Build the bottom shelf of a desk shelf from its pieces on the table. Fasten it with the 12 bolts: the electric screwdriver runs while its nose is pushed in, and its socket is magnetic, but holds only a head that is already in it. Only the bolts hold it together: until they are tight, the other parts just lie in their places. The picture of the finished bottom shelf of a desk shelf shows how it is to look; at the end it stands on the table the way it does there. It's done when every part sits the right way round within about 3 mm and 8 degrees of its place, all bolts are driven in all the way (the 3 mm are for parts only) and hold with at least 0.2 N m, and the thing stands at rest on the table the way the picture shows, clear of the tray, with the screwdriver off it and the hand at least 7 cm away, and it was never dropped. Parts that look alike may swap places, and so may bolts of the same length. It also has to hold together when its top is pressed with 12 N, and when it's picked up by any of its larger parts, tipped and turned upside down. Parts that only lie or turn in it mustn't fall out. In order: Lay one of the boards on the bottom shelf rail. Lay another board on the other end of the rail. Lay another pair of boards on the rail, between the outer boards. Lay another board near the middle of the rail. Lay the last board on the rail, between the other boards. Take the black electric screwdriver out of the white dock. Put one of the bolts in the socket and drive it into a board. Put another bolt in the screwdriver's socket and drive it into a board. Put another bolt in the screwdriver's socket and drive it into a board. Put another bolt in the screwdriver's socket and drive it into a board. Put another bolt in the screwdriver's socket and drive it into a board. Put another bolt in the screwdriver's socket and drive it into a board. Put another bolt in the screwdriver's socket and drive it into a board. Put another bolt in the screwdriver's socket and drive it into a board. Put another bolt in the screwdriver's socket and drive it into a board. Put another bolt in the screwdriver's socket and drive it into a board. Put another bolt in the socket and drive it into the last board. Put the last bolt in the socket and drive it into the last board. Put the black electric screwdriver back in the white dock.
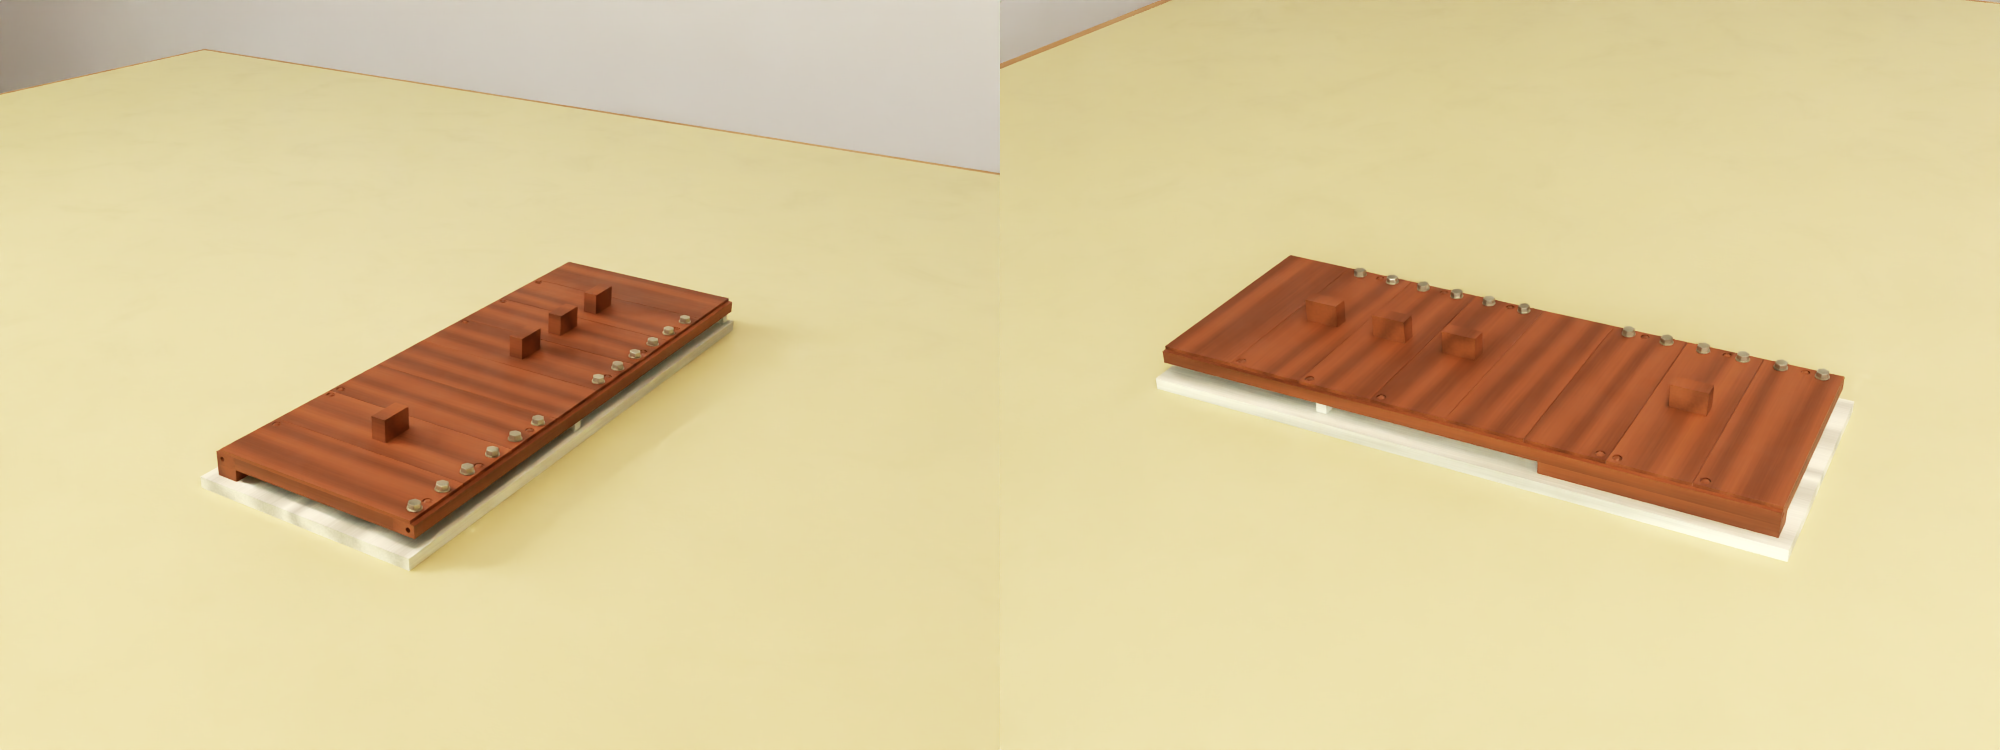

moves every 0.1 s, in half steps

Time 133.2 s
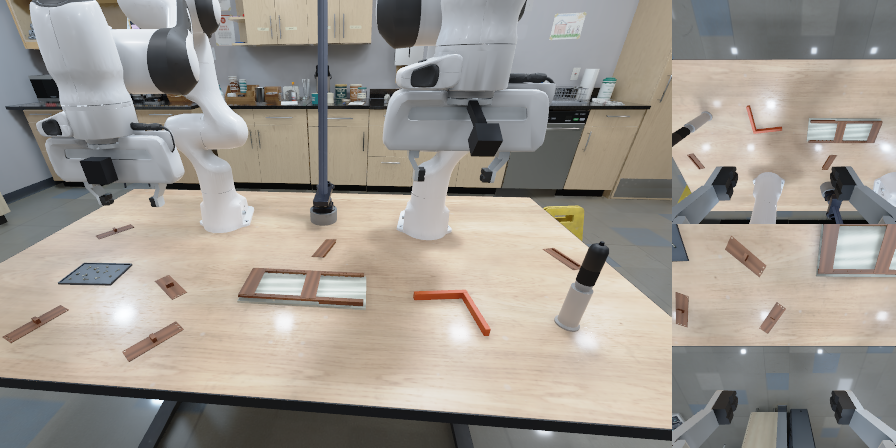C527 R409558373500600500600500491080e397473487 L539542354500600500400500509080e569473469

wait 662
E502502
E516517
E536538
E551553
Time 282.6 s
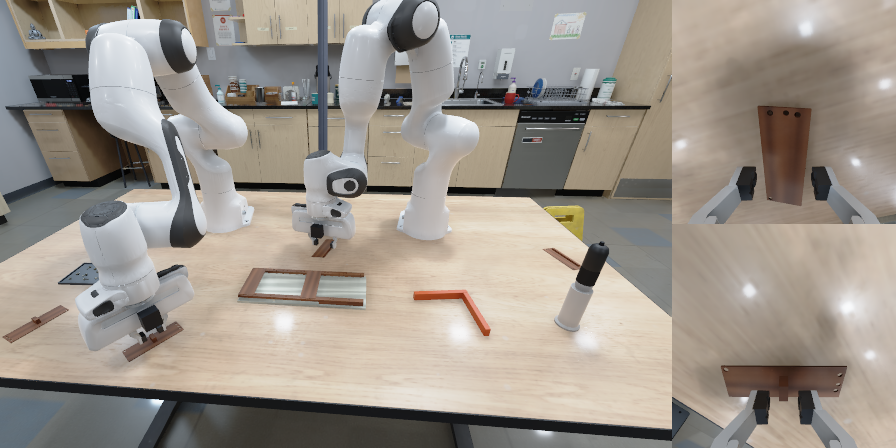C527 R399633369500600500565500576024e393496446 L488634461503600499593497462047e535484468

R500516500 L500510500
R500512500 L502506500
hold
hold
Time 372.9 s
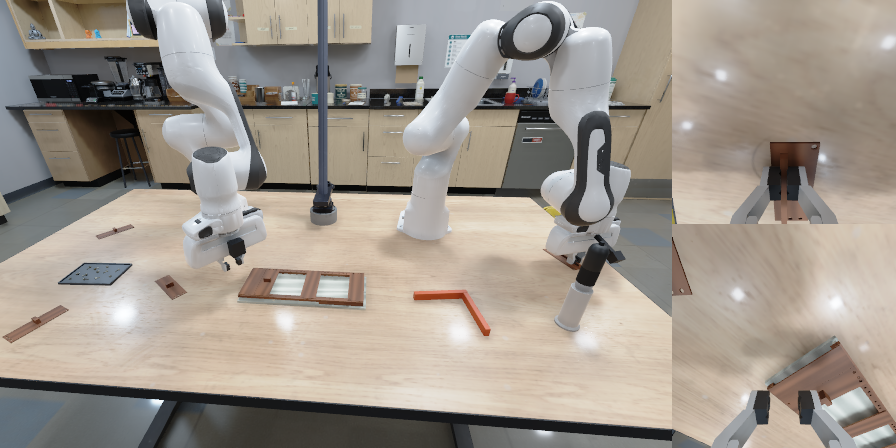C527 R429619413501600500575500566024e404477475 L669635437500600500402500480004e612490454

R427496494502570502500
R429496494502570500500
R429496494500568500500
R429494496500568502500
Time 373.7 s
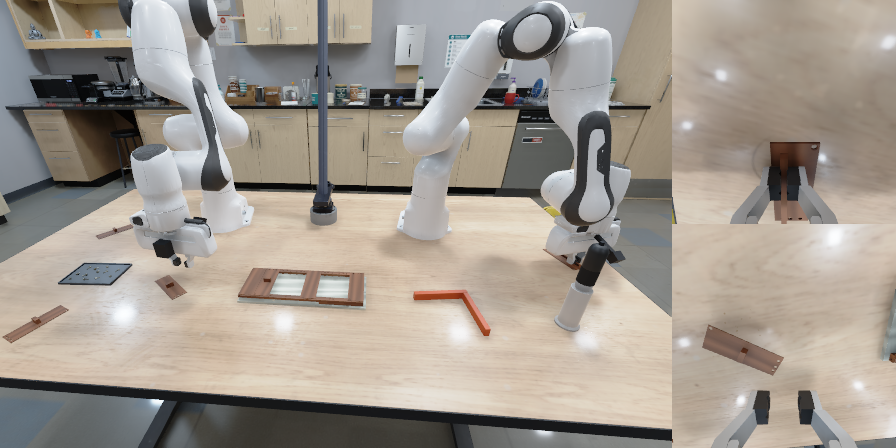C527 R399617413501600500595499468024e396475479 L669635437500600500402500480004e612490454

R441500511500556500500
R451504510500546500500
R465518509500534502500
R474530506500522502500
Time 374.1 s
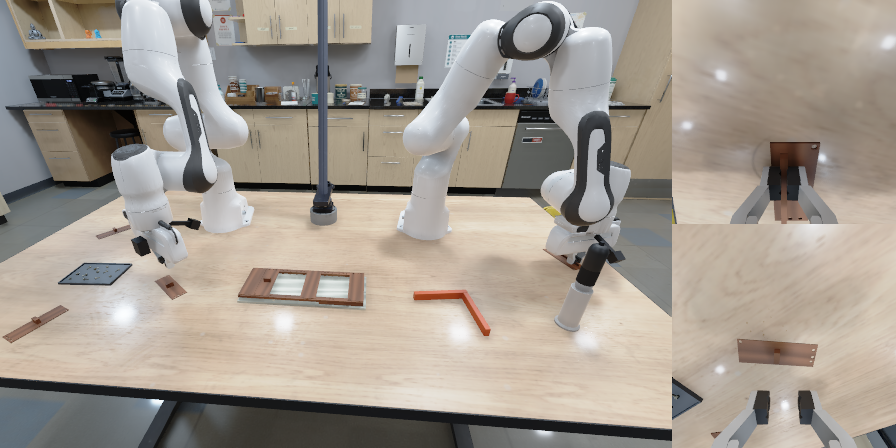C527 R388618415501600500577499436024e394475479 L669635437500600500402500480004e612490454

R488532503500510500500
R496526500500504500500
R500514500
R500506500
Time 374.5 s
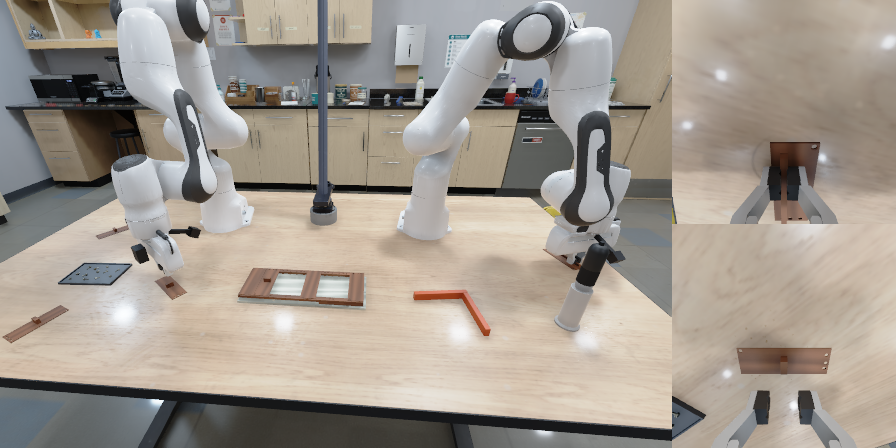C527 R386624415501600500574499433024e394478473 L669635437500600500402500480004e612490454

hold
hold
hold
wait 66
R500504500
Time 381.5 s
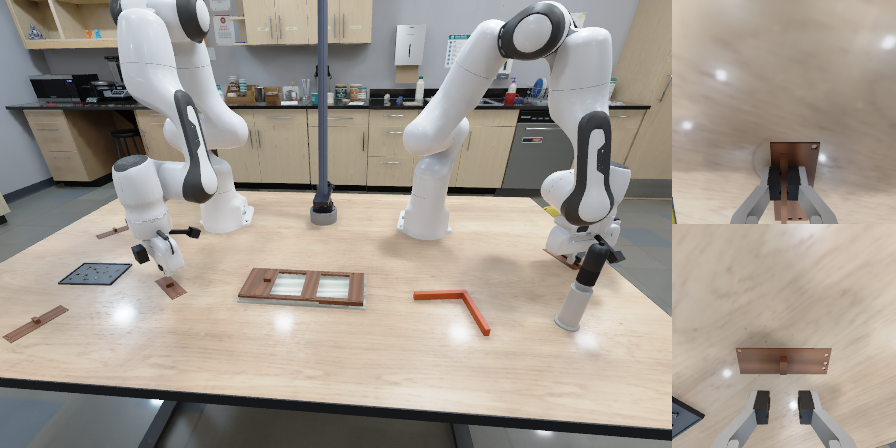C527 R386624415500600500574499433024e394478472 L669635437500600500402500480004e612490454

R500510498
R500520498
R502530500
R500534502
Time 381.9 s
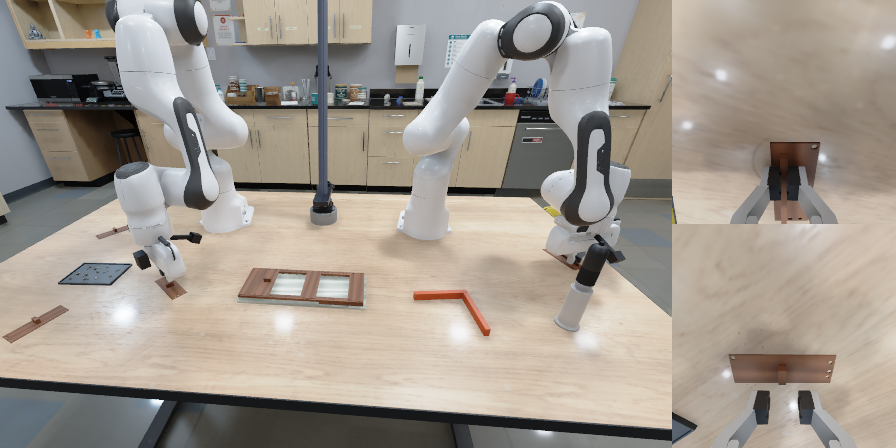C527 R387629415501600500574499433024e394480468 L669635437500600500402500480004e612490454

R500530502502502502500
R500526500
R500522500500500500500
R500516502
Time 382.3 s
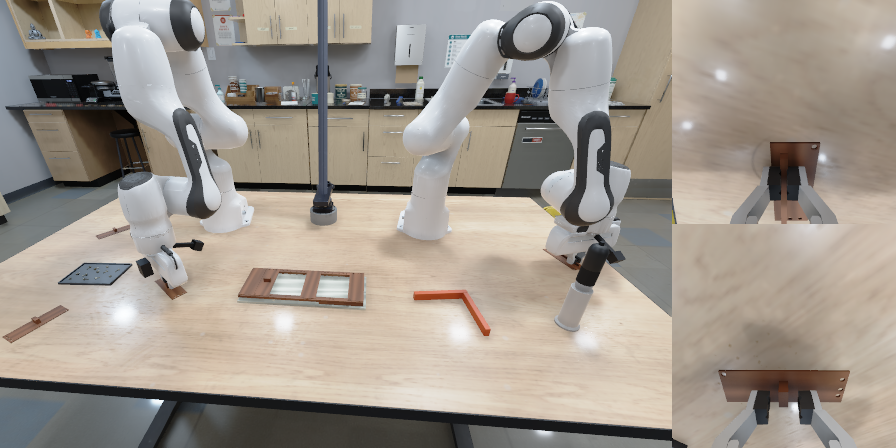C527 R386634415500600501573500432024e394484461 L669635437500600500402500480004e612490454

R500510500
R500506500
hold
hold
R500500500500500500476
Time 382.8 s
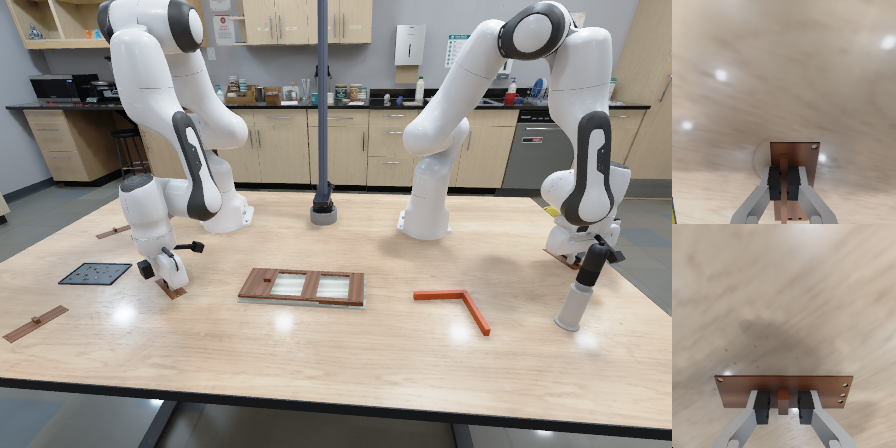C527 R387635415500600500574500432024e394485460 L669635437500600500402500480004e612490454

hold
hold
hold
hold
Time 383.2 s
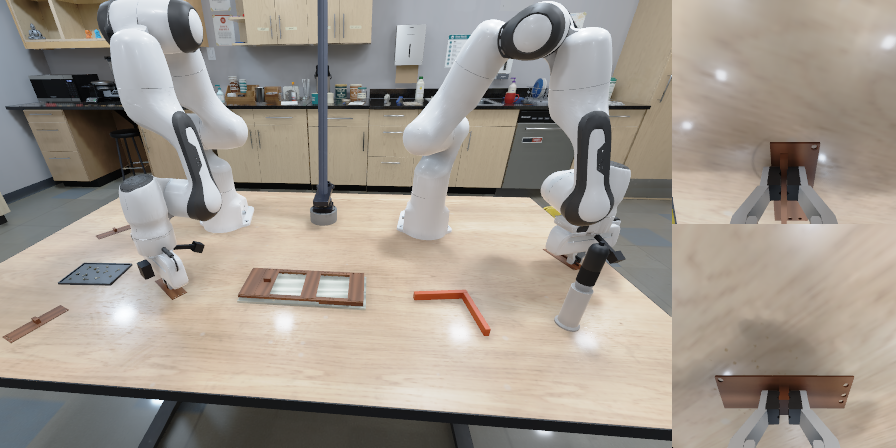C527 R387635415500600500574500432007e394485460 L669635437500600500402500480004e612490454

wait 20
R500496500
R500488500
R502474500
R504460500500496500500
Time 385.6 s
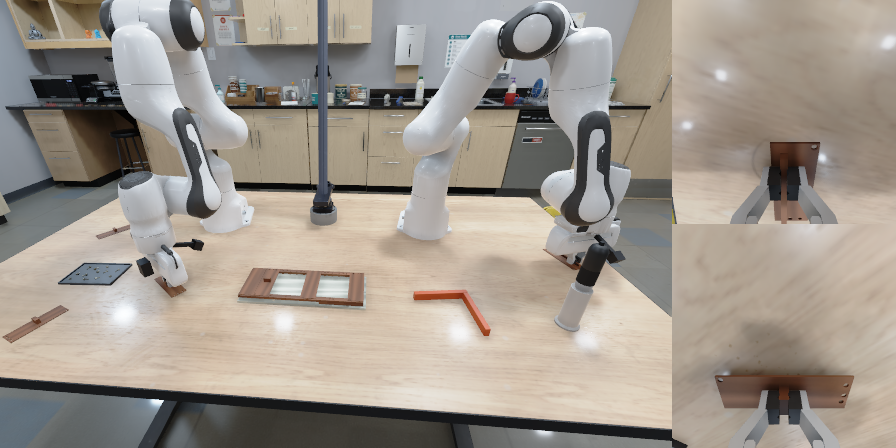C527 R387632415500600500574500432007e394483462 L669635437500600500402500480004e612490454

R514452497500488500500
R528456494500476500500
R545468492500460502500
R561480489498446502500
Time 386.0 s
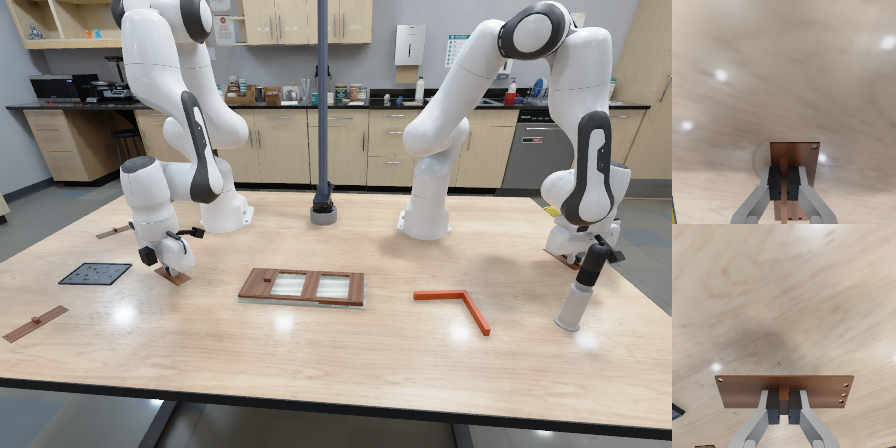C527 R392624414499600500584500446007e396478472 L669635437500600500402500480004e612490454

R575488487498436500500
R581490489498432498500
R584490495498432498500
R584492500498430500500
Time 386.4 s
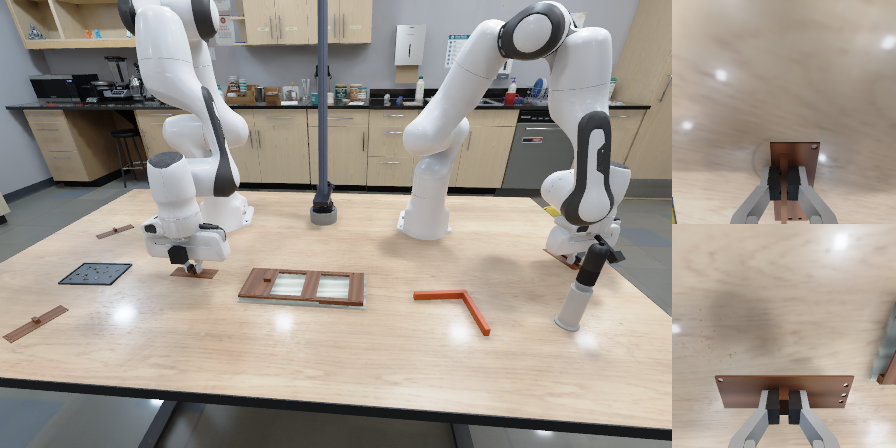C527 R409621412500600498600500493007e400477474 L669635437500600500402500480004e612490454

R584494500498430500500
R582496501498430498500
R581498503498432496500
R581498503498432498500
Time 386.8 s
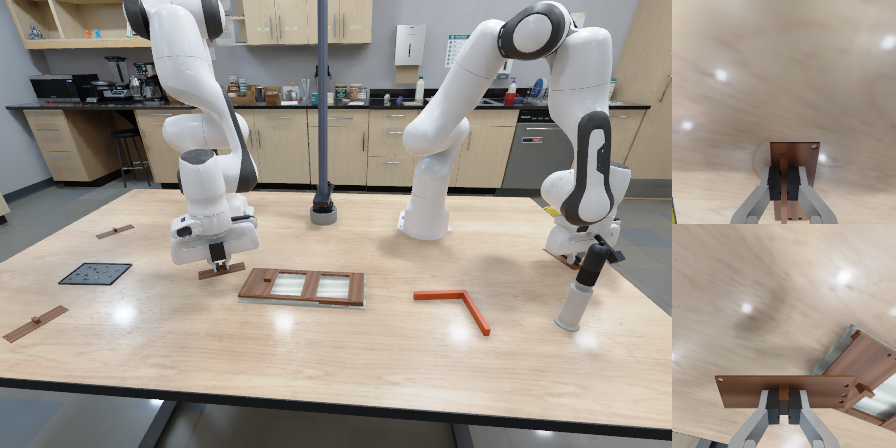C527 R426620412501600497590500544007e403478474 L669635437500600500402500480004e612490454

R583496503498430498500
R585494503500430498500
R585496502500432496500
R584494501500432496500
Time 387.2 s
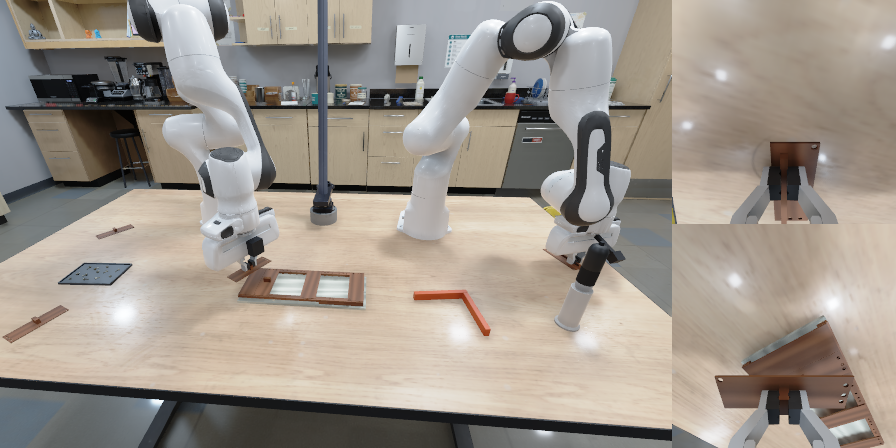C527 R444620413504600498556500583007e406479472 L669635437500600500402500480004e612490454

R578496499498436496500
R568498498498446498500
R552506497500458498500
R536518499500470498500
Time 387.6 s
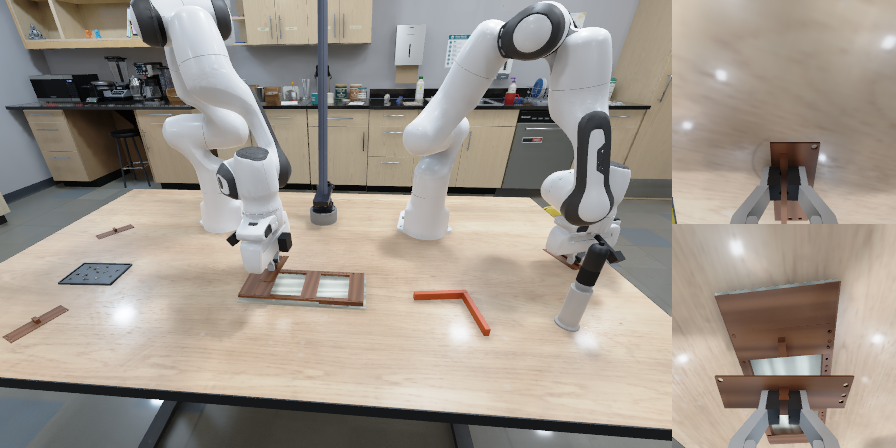C527 R459619412506600499517500598007e409481468 L669635437500600500402500480004e612490454

R518526500500484498500
R508526499
R500518500
R500508500500500500500
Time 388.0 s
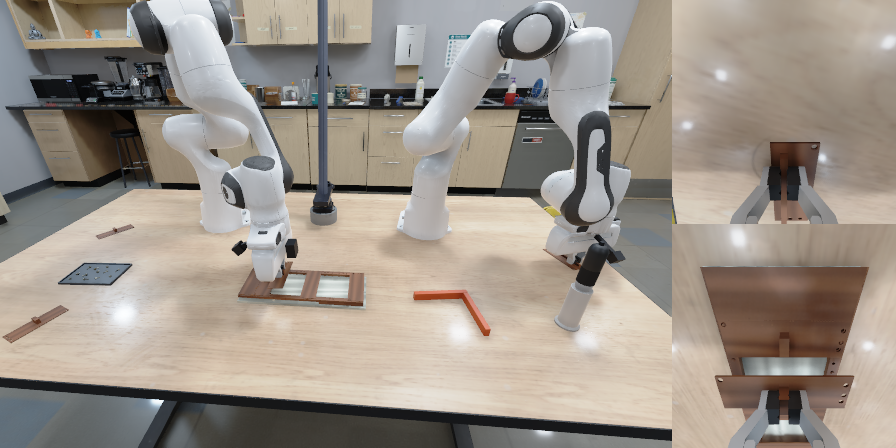C527 R461624412507600499510500599007e411485463 L669635437500600500402500480004e612490454

hold
hold
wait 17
R500502500
R500508500
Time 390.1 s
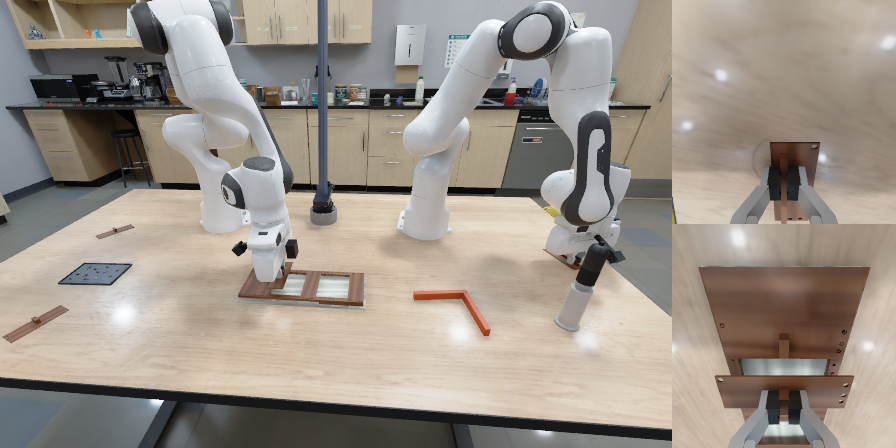C527 R461625412507600499510500599007e411485463 L669635437500600500402500480004e612490454

R502516500
R502520500
R502520500
R500514498
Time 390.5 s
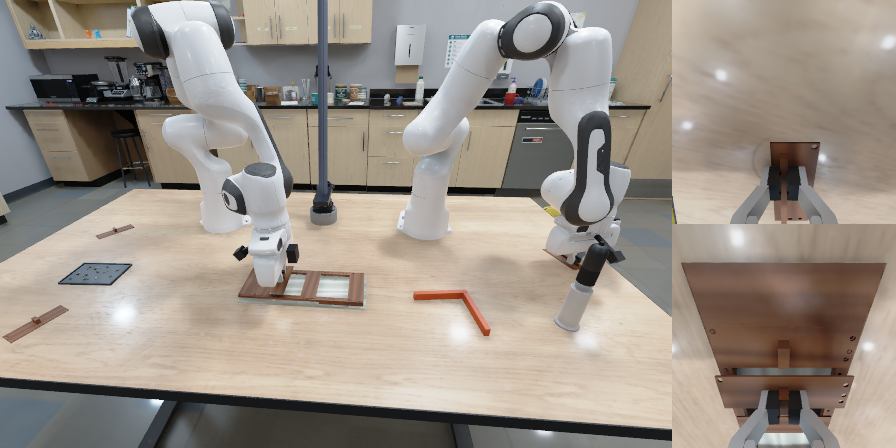C527 R462628412507600499510500599007e412487460 L669635437500600500402500480004e612490454

R500510500
R500506500
R500504500
R500502498500500502500
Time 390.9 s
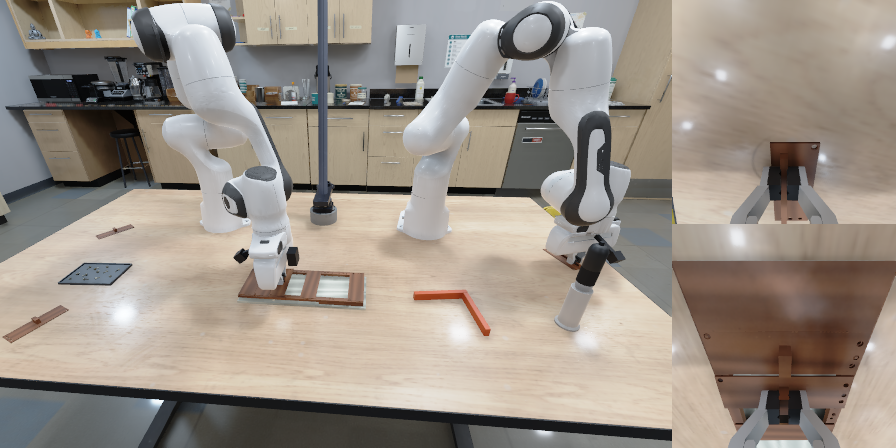C527 R461630412506600499510500599007e413488459 L669635437500600500402500480004e612490454

R500504500
R498504500500500504500
R498504500500500504500
R500504500501500506500
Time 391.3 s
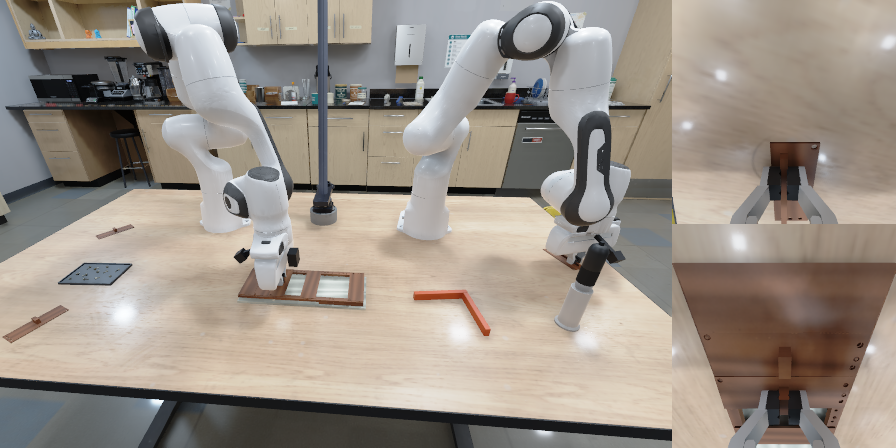C527 R461630412504600499510500599007e414488459 L669635437500600500402500480004e612490454

R500504500501500506500
R500504500501500506500
R500502500500500504500
hold
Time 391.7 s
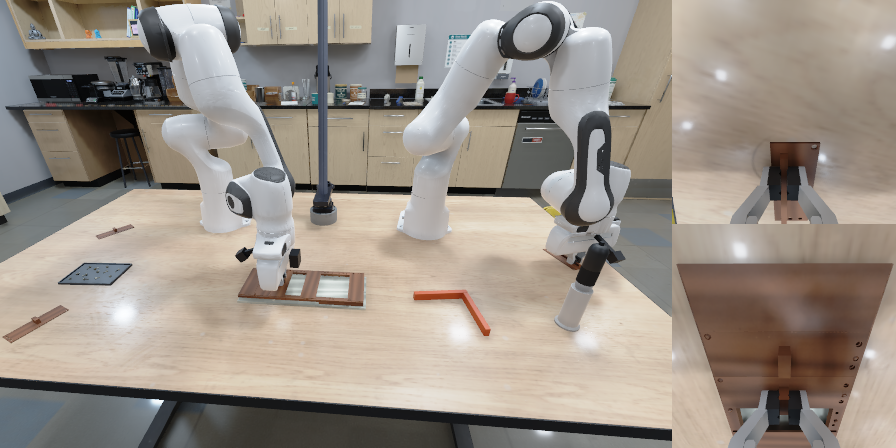C527 R461630412500600500510500599007e416488460 L669635437500600500402500480004e612490454

R500502500
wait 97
R500502500500500500515 L500498500
R500502500500500500509 L500490500
L498478500
L498462500
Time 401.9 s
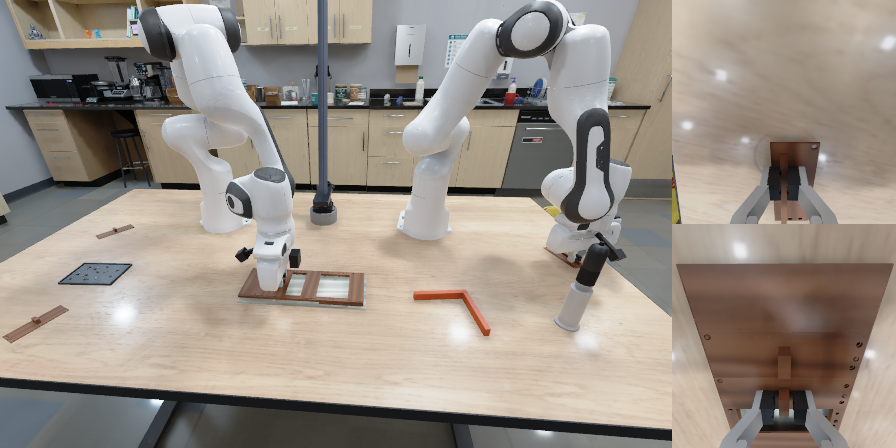C527 R461631412500600500510500599016e416488460 L669633437500600500402500480004e611488455

R500498500 L496450498502500502500
R500490500 L493442493502498504500
R500480500502502500500 L487440485503496506500
R500466500506508497500 L476432474505494508500
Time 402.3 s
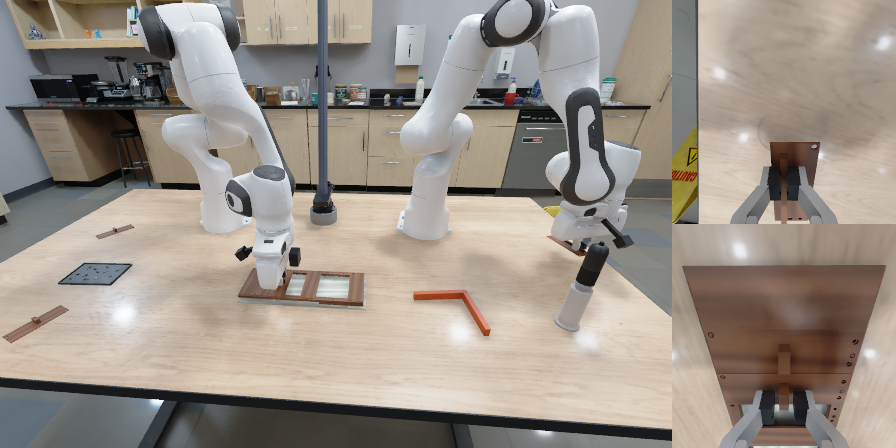C527 R461629412500600500511500599016e415487461 L668622435498600501402498479004e602481461

R498458498512518497539e482478526 L468424461507494511500
R497456494518532496500 L462416453509492515500
R499462494526544494500 L457414450510490517500
R499466492532552495500 L453412446509490515500
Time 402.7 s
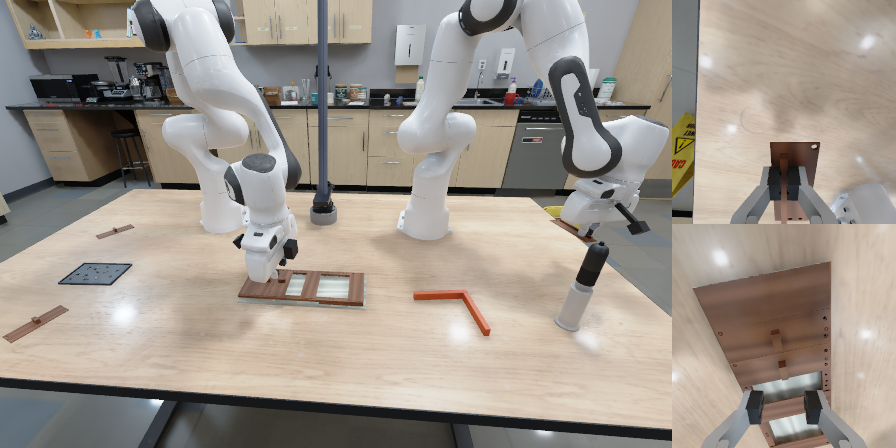C527 R461620411505599512532487594041e410483465 L660605426489599506404491472004e593475472

R499470492536556495500 L449414446512490517500
R499472490538558497500 L441420447512490517500
R497476488538560499500 L433428446512490519500
R499476488536560499500 L425438444510490519500
